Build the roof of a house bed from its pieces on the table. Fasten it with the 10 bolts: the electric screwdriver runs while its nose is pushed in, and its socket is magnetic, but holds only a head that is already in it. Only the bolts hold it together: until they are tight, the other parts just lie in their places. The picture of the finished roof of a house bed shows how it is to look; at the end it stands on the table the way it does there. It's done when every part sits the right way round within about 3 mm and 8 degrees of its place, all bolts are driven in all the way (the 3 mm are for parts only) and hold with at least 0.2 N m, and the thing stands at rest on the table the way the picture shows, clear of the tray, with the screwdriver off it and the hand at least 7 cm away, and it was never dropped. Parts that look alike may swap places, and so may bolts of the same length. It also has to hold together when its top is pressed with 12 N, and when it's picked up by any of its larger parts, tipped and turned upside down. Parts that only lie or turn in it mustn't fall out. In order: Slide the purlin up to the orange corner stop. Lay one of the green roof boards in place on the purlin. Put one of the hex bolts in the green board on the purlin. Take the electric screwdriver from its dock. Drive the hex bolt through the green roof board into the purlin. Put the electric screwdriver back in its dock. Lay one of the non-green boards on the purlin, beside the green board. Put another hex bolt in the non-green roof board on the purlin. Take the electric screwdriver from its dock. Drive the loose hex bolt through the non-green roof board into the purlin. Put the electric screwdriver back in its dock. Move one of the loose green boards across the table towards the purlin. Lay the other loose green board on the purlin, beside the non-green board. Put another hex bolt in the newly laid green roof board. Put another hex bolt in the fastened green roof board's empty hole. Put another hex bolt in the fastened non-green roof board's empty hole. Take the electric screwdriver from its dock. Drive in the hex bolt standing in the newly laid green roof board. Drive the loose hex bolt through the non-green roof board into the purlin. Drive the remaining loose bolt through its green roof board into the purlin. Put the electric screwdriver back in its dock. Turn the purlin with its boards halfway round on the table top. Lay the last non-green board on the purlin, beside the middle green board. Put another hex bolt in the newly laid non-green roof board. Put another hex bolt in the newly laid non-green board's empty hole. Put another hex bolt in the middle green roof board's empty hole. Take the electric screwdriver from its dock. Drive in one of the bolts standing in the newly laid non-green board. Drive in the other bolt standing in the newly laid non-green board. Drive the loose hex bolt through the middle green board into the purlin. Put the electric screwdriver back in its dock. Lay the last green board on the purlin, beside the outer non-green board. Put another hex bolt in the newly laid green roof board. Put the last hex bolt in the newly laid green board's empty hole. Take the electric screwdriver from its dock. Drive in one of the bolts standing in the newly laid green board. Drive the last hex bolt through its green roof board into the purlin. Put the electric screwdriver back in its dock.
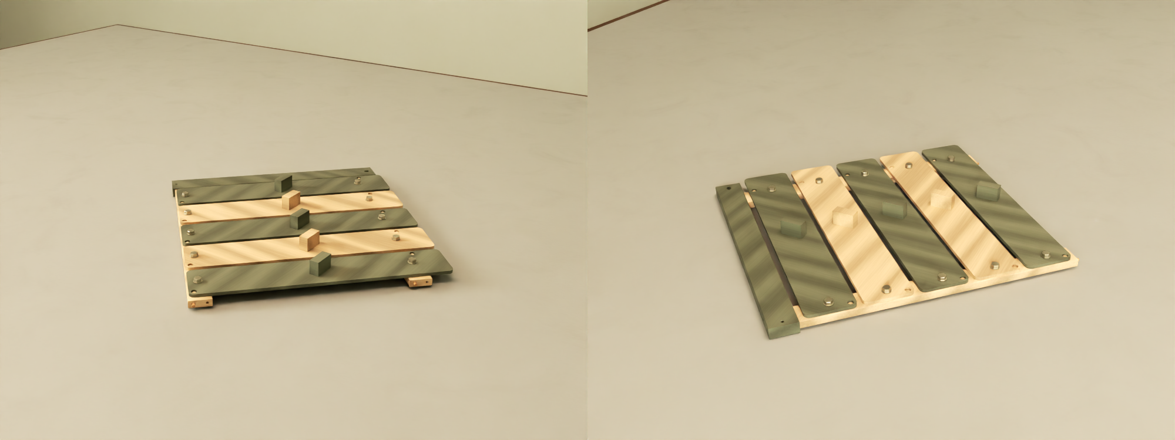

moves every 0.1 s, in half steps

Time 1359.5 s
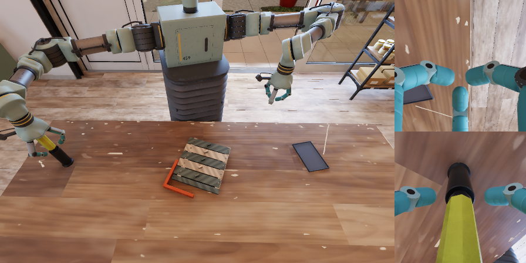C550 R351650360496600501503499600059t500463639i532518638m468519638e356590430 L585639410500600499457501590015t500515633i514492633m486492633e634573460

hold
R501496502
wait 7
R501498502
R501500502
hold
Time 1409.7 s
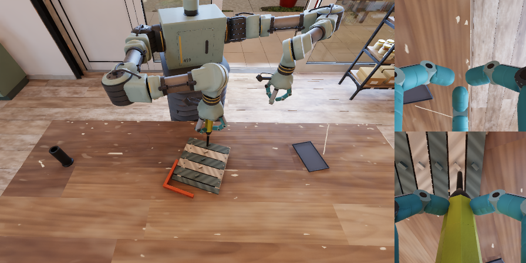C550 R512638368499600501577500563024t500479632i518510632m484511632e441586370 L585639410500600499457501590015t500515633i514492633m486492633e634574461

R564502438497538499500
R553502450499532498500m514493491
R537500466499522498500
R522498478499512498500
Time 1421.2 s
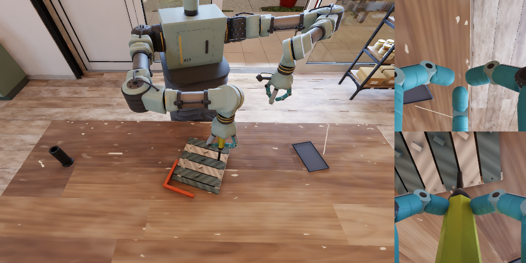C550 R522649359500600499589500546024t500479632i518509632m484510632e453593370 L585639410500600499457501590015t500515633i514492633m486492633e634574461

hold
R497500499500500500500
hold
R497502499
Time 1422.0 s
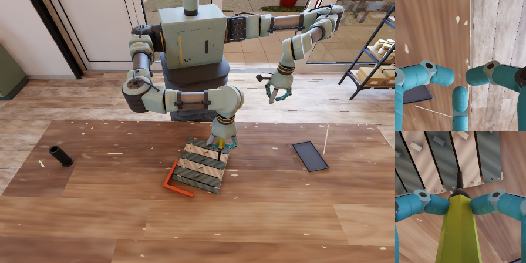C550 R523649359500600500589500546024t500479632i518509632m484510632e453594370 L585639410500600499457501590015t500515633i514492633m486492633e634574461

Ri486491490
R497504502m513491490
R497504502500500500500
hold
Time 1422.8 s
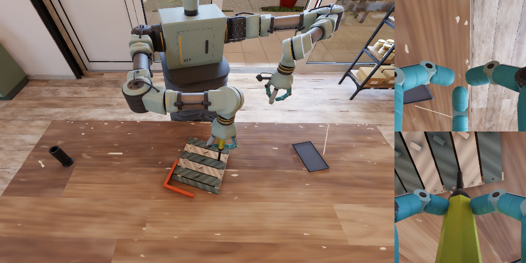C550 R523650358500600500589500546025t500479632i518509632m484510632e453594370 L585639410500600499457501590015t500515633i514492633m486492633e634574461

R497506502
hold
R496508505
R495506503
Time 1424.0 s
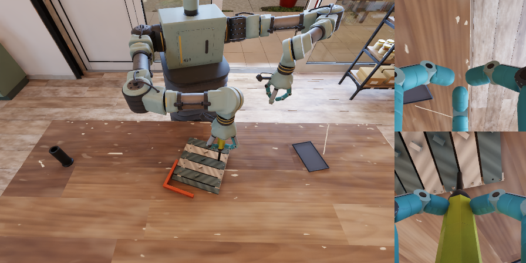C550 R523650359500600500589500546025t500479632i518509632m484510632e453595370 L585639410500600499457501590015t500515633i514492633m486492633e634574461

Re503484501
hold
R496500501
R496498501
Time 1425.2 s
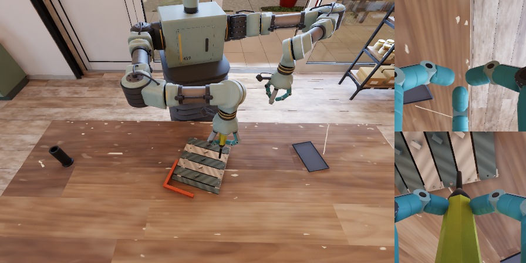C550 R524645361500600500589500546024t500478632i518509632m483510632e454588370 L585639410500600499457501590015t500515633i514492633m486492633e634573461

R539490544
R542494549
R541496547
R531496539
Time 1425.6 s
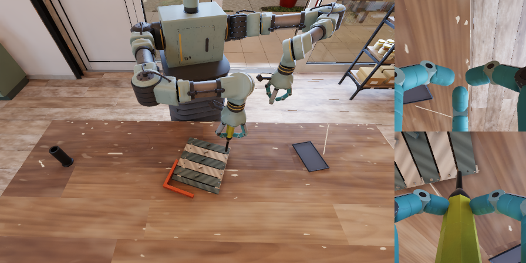C550 R532645369500600500589500546024t500478632i518509632m483510632e461588371 L585639410499600499457501590015t500515633i514492633m486492633e634573461

R518496524
R506496513502500499500
hold
R497494502
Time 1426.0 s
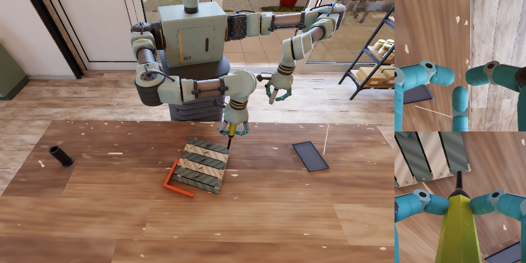C550 R534645371500600500589500546024t500478632i518509632m483510632e463588372 L585639410500600499457501590015t500515633i514492633m486492633e634573460

hold
hold
hold
hold
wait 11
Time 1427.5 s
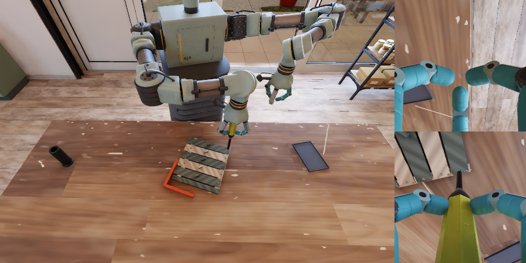C550 R534644371500600500589500546024t500478632i518509632m483510632e463588372 L585639410500600499457501590015t500515633i514492633m486492633e634573461

hold
hold
hold
hold
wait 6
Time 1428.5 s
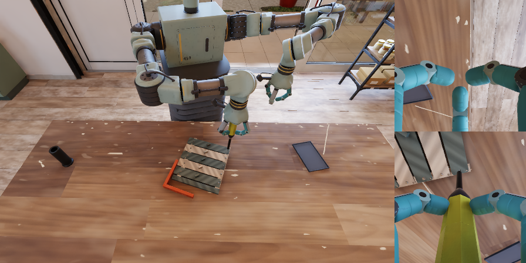C550 R534644371500600500589500546024t500478632i518509632m483510632e463588372 L585639410500600499457501590015t500515633i514492633m486492633e634573461

hold
hold
hold
Rm513492491
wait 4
Ri488490490
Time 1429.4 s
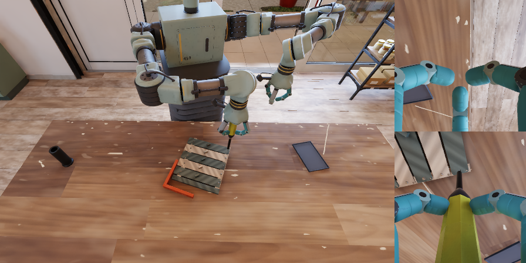C550 R534644371500600500589500546024t500478632i518509632m483510632e463588372 L585639410500600499457501590015t500515633i514492633m486492633e634573461

hold
Rm512492491
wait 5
Ri487491490
hold
hold
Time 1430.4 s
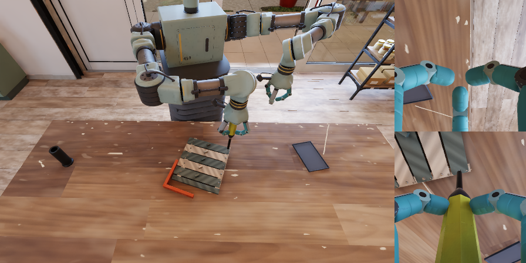C550 R534644371500600500589500546024t500478632i518509632m484510632e463588372 L585639410500600499457501590015t500515633i514492633m486492633e634573461

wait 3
R499498503
R498502504
R498504504
R497502502
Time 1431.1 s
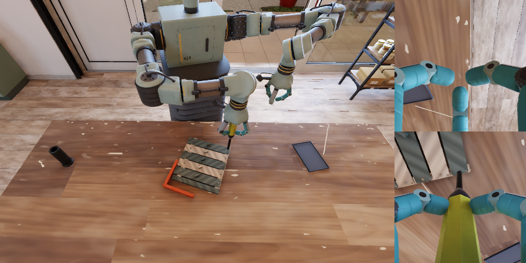C550 R534645371500600500589500546024t500478632i518509632m484510632e463589372 L585639410500600499457501590015t500515633i514492633m486492633e634573461

R498500501
hold
R497498502
R497498502
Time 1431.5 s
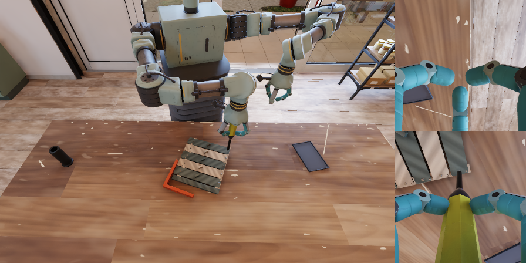C550 R534646371500600500589500546024t500478632i518509632m484510632e464589372 L585639410500600499457501590015t500515633i514492633m486492633e634573461

R498498501
hold
R499498503
R499498506
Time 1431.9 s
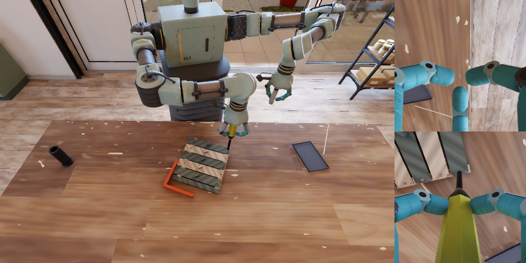C550 R534646371500600500589500546024t500478632i518509632m484510632e464590372 L585639410500600499457501590015t500515633i514492633m486492633e634573461

R496498505
R495498503
R494498502
R494498499
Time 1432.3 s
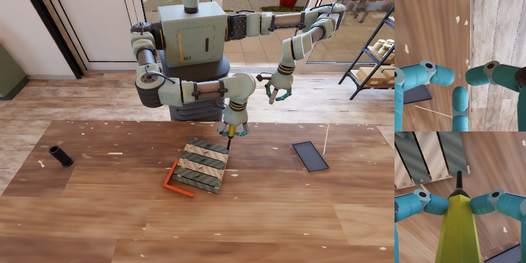C550 R534647372500600500589499546024t500478632i518509632m484510632e463590372 L585639410500600499457501590015t500515633i514492633m486492633e634573461

hold
R499500498
R502498499
R503498501
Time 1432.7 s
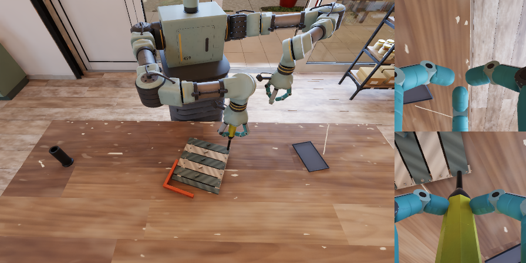C550 R534647371500600501589500546024t500478632i518509632m484510632e463590372 L585639410500600499457501590015t500515633i514492633m486492633e634573461

R501498504
R500498507
R496496508
R494496506
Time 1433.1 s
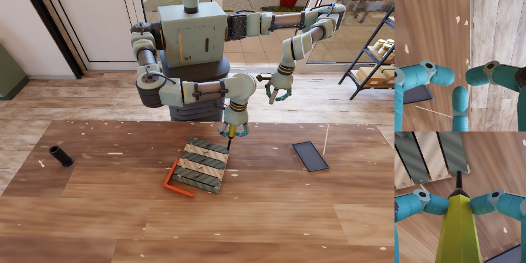C550 R534647372500600500589500546024t500478632i518509632m483510633e464590372 L585639410500600499457501590015t500515633i514492633m486492633e634573461

R492498503
R493498497
hold
R499496498
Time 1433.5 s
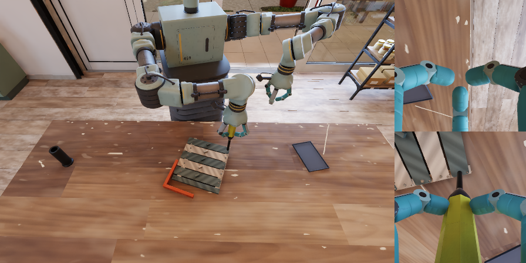C550 R534648371501600501589499546024t500478632i518509632m484510633e463591372 L585639410500600499457501590015t500515633i514492633m486492633e634573461

hold
R499496503i488491491
hold
hold
R498496501
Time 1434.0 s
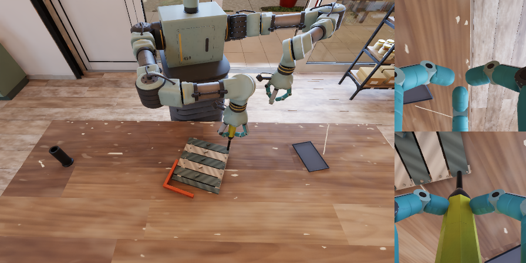C550 R534648371500600501589499546024t500478632i518509632m484510633e463591372 L585639410500600499457501590015t500515633i514492633m486492633e634573461

Re506470501
hold
R497496502
R495504503
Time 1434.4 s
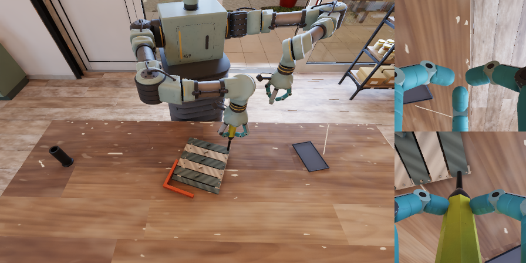C550 R534648371500600500589500546024t500478632i518509633m484510633e464587372 L585639410500600499457501590015t500515633i514492633m486492633e634571460

R497502502
hold
hold
hold
R498500501
hold
R497500502
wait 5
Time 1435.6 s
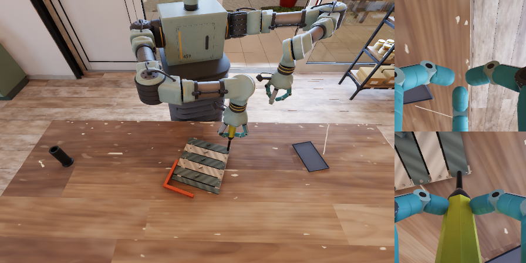C550 R534648371500600500589499546025t500478632i518509632m484510632e463587372 L585639410500600499457501590015t500515633i514492633m486492633e634572460

Re506494501
hold
hold
hold
hold
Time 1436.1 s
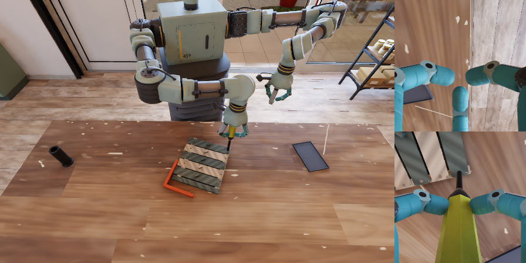C550 R534648371500600500589500546025t500478632i518509632m484510632e463586372 L585639410500600499457501590015t500515633i514492633m486492633e634571460

hold
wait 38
R497502502
R497506502
R497512502
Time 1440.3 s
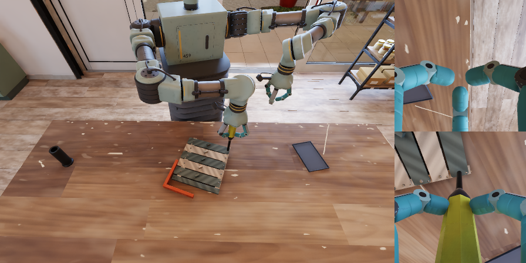C550 R534649371500600500589499546025t500478632i518509632m484510632e463586372 L585639410500600499457501590015t500515633i514492633m486492633e634571460

R497516502
R497518502i487491490m512491490
R497518502t500511494i487490490m513491490
R496524501t500512493i486490489m514491489
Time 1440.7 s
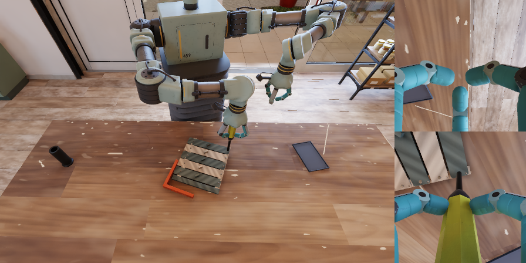C550 R534649371501600500589499546025t500478632i518509632m483510632e464587372 L585639411500600499457501590015t500515633i514492633m486492633e634571460

R496528501t500513493i483491488m516491488
R496532501t500514492i482491487m517490487
Rt500515492i480490486m518489486
hold
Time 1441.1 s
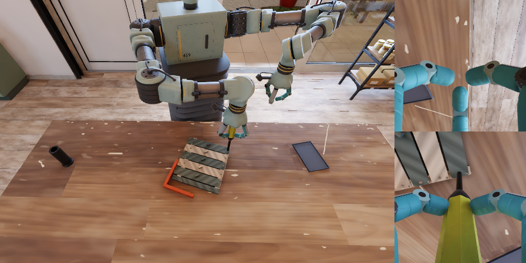C550 R534650371501600500589499546025t500478631i518509631m483510631e464587372 L585639411500600499457501590015t500515633i514492633m486492633e634571460

Rm519489486
hold
hold
hold
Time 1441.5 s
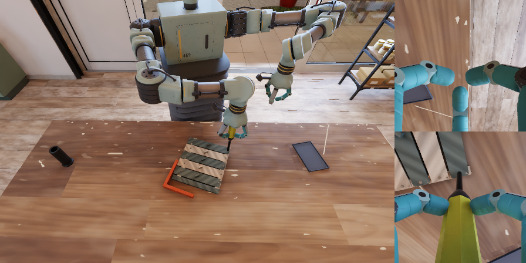C550 R534650371500600500589500546025t500478631i518509631m483510631e464587372 L585639411500600499457501590015t500515633i514492633m486492633e634571460

R494530502
hold
R494532502
hold
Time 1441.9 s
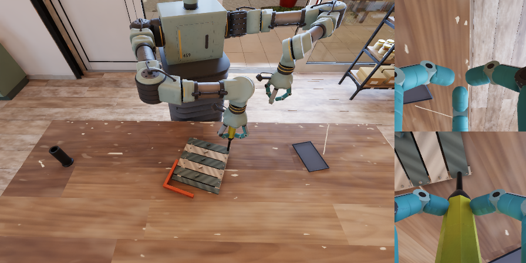C550 R534650371501600500589499546025t500478631i518509631m483510631e464588372 L585639411500600499457501590015t500515633i514492633m486492633e634571460

hold
hold
hold
R494530502
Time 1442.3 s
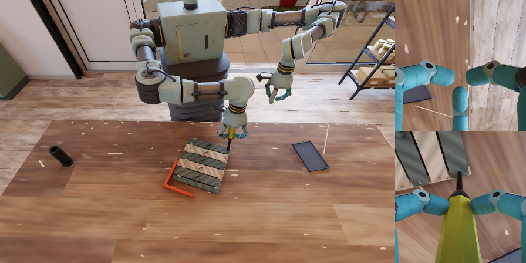C550 R534650371501600500589499546025t500478631i518509631m483510631e464588372 L585639411500600499457501590015t500515633i514492633m486492633e634571460

hold
R494530502
R494532502
hold
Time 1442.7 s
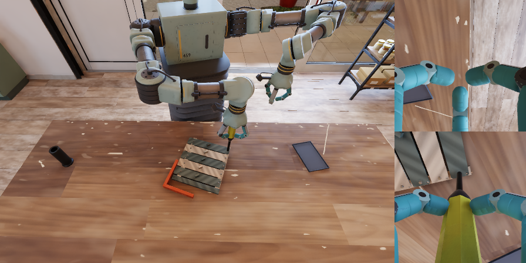C550 R534650371501600500589499546025t500478631i518509631m483510631e463588372 L585639411500600499457501590015t500515633i514492633m486492633e634571460

Rm518489486
hold
hold
hold
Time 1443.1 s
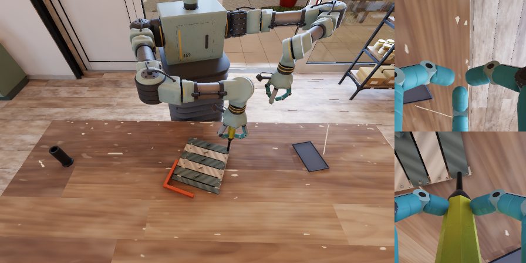C550 R534650371501600500589499546025t500478631i518509631m483510631e463588372 L585639411500600499457501590015t500515633i514492633m486492633e634571460

hold
hold
R491532501
hold
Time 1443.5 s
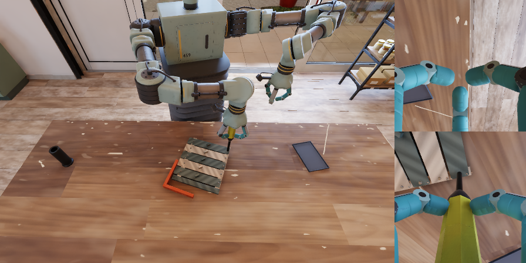C550 R534651371501600500589499546025t500478631i518509631m483510631e463588372 L585639411500600499457501590015t500515633i514492633m486492633e634571460

hold
hold
hold
hold
